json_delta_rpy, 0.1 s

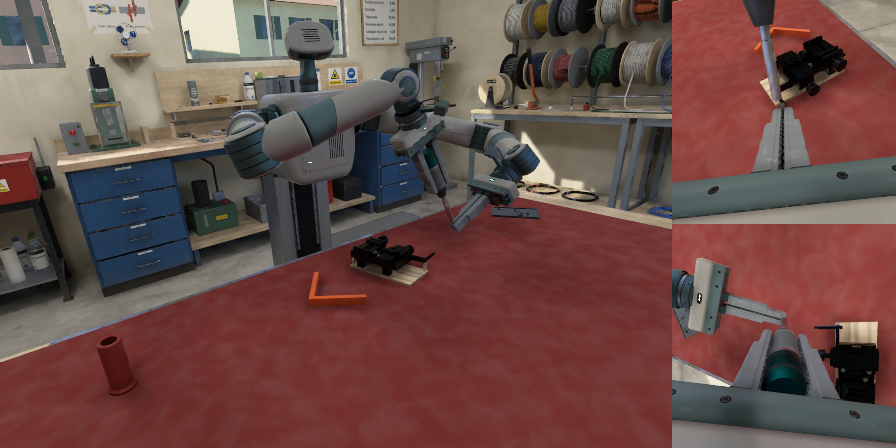R 615 9 227, 7 42 -91, 1 -91 -42, 34. L 623 78 101, -15 -82 -55, -98 18 0, 3. Base. Camera 1245 -705 481, -79 51 -35, 57 82 -7

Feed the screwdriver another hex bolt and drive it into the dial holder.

{"right": {"position": {"x": -0.2, "y": 1.2, "z": -2.6}, "grip": 0.00}, "left": {"position": {"x": 0.0, "y": 0.0, "z": 0.5}, "grip": 0.00}}
